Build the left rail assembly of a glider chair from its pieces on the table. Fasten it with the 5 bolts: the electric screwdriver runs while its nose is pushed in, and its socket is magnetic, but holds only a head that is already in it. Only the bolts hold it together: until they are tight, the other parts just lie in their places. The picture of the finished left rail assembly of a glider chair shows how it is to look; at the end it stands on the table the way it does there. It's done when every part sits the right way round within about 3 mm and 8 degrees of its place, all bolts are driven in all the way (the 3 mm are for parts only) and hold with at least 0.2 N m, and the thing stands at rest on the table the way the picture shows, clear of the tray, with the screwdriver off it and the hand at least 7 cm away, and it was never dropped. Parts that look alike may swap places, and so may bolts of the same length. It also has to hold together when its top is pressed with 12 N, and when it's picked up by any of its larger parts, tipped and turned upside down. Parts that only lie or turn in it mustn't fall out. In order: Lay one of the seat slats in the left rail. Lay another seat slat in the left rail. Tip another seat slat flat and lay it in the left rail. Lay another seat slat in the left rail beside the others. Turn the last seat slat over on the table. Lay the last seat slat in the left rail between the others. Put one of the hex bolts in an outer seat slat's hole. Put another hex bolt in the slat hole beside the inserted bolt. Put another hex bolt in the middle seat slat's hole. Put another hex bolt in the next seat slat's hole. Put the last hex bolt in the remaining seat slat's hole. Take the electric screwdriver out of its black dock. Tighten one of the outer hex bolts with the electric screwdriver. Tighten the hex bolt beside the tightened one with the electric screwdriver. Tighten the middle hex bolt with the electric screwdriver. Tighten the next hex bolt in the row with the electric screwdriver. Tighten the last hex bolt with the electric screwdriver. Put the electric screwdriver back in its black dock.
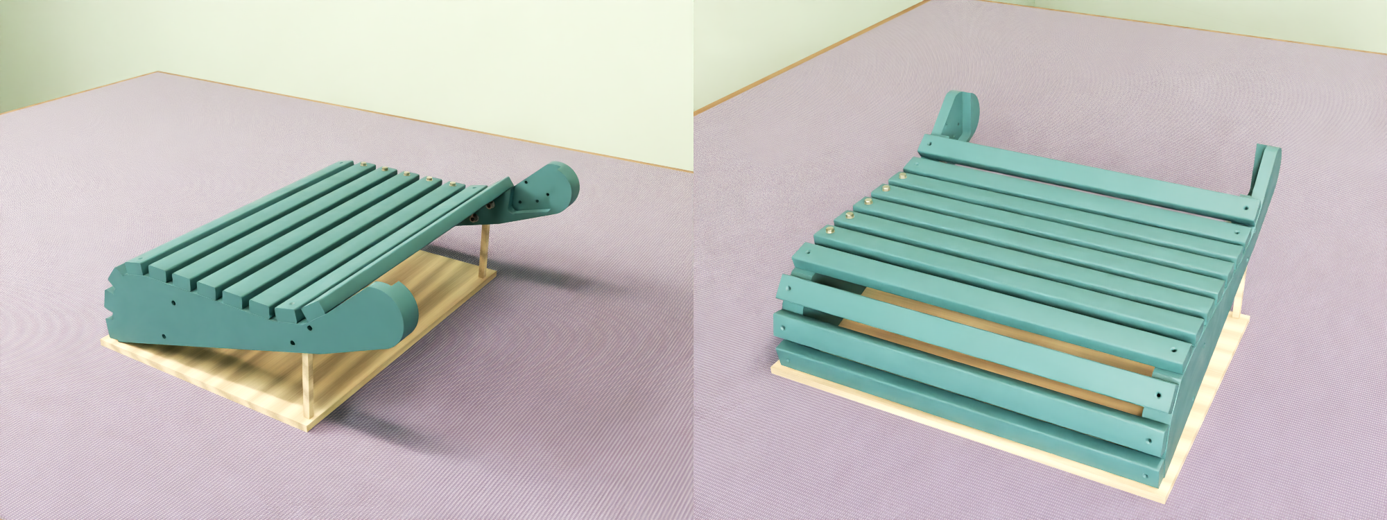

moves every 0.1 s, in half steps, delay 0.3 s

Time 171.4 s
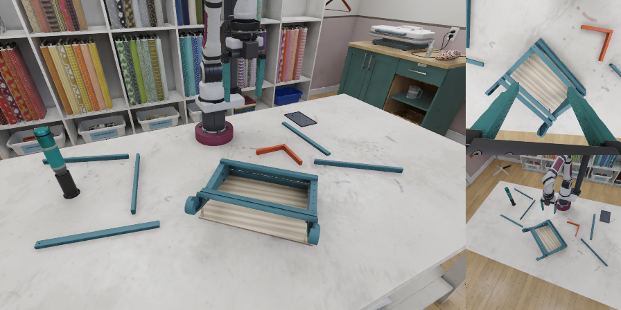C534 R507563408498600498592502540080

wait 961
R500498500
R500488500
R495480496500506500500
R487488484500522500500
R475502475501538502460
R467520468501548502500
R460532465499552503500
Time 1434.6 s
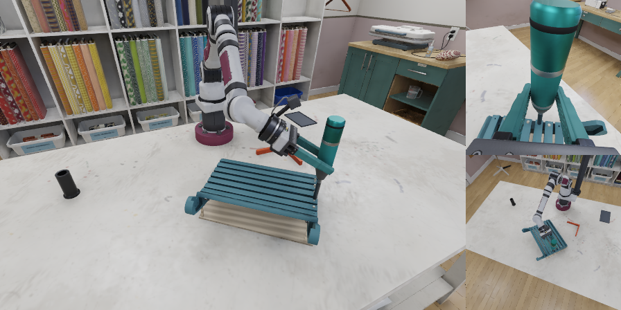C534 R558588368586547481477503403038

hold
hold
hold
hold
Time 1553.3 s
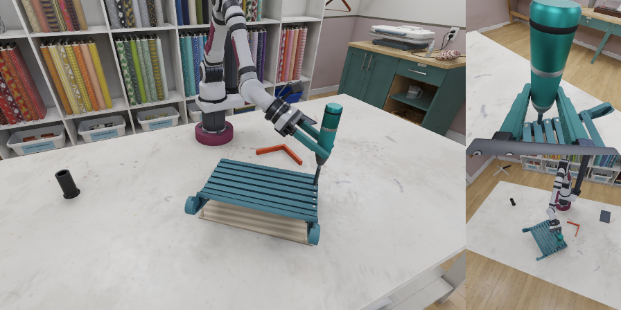C534 R561587379577547457450503413038

R498502501
R498502501
hold
R500500500
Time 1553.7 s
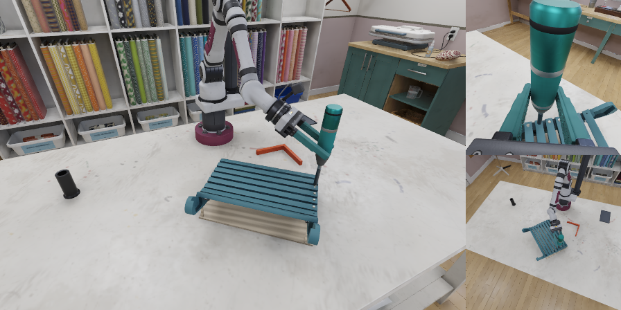C534 R561588380577547457450503413038

R500500500
R500500500
R500500500
hold
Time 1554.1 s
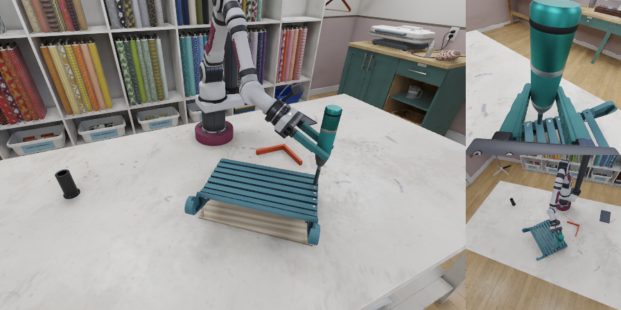C534 R561588380577547457450503413038

hold
hold
hold
hold
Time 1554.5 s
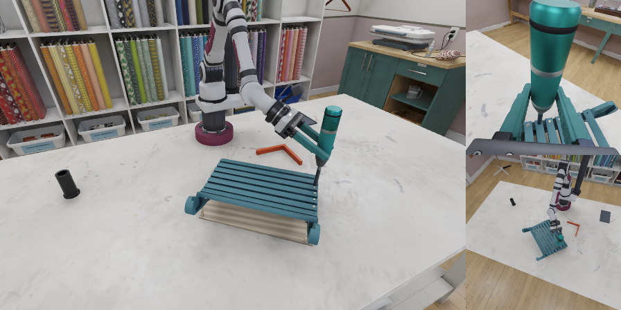C534 R561588380577547457450503413038

hold
hold
R500498500501500502500
hold
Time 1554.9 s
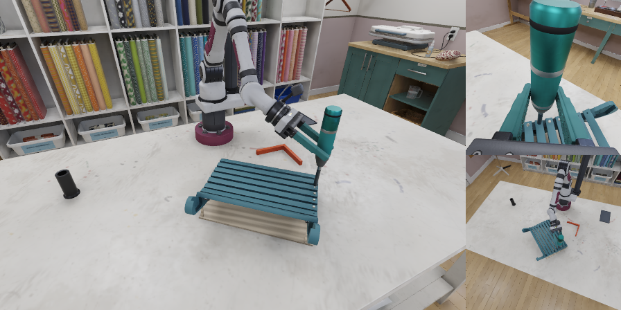C534 R561588380577547457450503413038

R498498501
hold
hold
hold
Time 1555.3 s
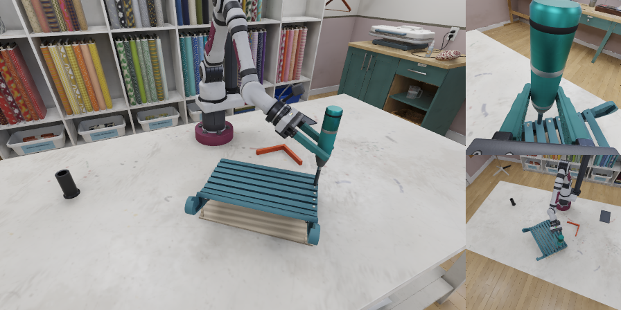C534 R561588380577547457450503413038

hold
hold
hold
hold
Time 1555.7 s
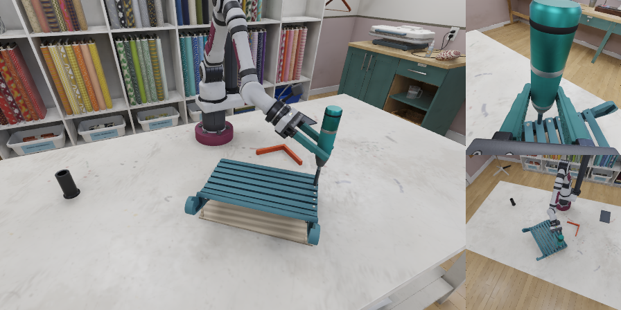C534 R561588380577547457450503413038

hold
hold
hold
hold
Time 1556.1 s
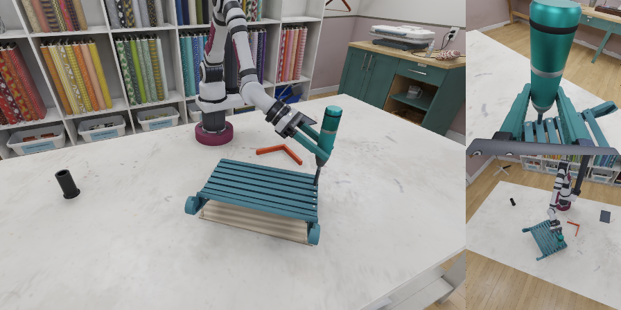C534 R561588380577547457450503413038

hold
hold
hold
hold
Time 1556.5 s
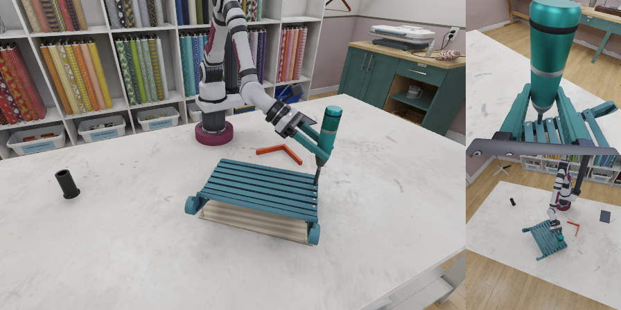C534 R561588380577547457450503413038

hold
hold
hold
hold
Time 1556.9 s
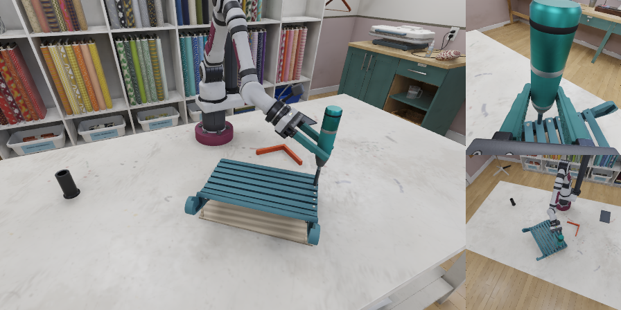C534 R561588380577547457450503413038

hold
hold
hold
hold
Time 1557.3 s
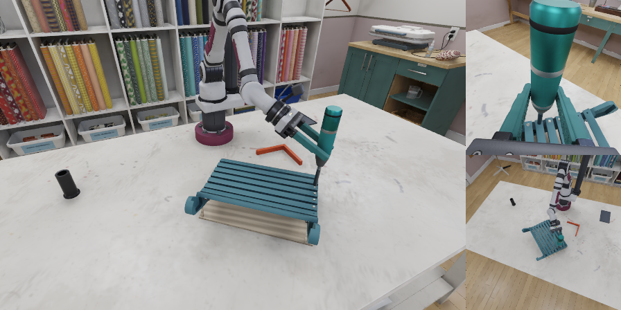C534 R561588380577547457450503413038

hold
hold
hold
hold
